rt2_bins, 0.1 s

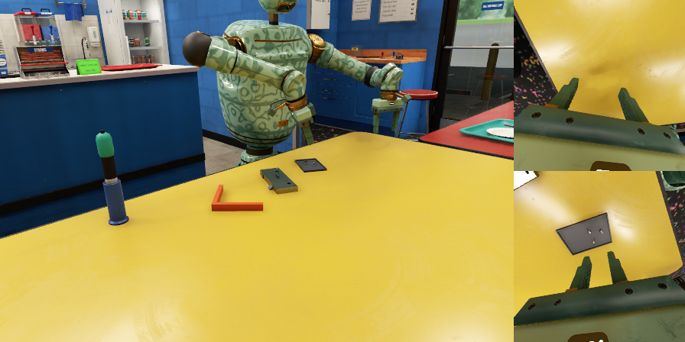R 436 -157 93, 8 35 -93, -84 53 12, 30. L 478 253 59, -1 0 -100, -42 -91 0, 74. Base. Camera 1205 -1037 411, -72 61 -35, 65 76 -3

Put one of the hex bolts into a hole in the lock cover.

0 127 129 128 136 140 101 184 128 128 128 128 128 128 84 128 128 128
